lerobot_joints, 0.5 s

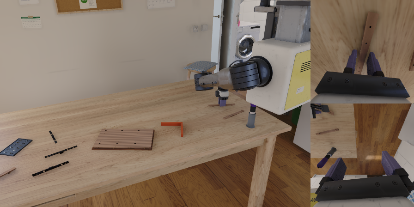R joints 42 82 -22 136 101 -108 52, 316 -381 337, 0 0 -100, 0 -100 0, 94. L joints 67 -9 -98 59 72 -76 -48, 496 -148 22, 0 0 -100, -86 51 0, 29. Torso joints 492. Base. Camera -564 1007 763, 78 -46 -43, -52 -85 -4
{"right_j1.pos": 41.6, "right_j2.pos": 82.3, "right_j3.pos": -21.7, "right_j4.pos": 136.1, "right_j5.pos": 100.7, "right_j6.pos": -108.1, "right_j7.pos": 51.9, "right_grip.pos": 100, "left_j1.pos": 67.3, "left_j2.pos": -9.5, "left_j3.pos": -98.0, "left_j4.pos": 59.4, "left_j5.pos": 72.4, "left_j6.pos": -75.7, "left_j7.pos": -48.0, "left_grip.pos": 31, "t1.pos": 492.3, "forward.pos": 0.0, "left.pos": 0.0, "turn_left.pos": 0.0}

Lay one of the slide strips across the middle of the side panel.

{"right_j1.pos": 41.6, "right_j2.pos": 82.3, "right_j3.pos": -21.7, "right_j4.pos": 136.1, "right_j5.pos": 100.7, "right_j6.pos": -108.1, "right_j7.pos": 51.8, "right_grip.pos": 100, "left_j1.pos": 67.2, "left_j2.pos": -9.5, "left_j3.pos": -98.0, "left_j4.pos": 59.3, "left_j5.pos": 72.3, "left_j6.pos": -75.5, "left_j7.pos": -48.0, "left_grip.pos": 2, "t1.pos": 492.3, "forward.pos": 0.0, "left.pos": 0.0, "turn_left.pos": 0.0}
